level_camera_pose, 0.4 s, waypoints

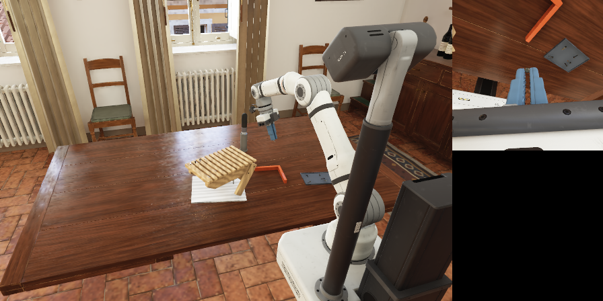R 220 653 1239, 30 92 -27, 68 0 74, 6. Base. Camera 874, 0 50 86, 100 0 0
R555663560530592473568500574006 B500500500

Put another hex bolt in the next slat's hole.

R518662552501600500573500569000
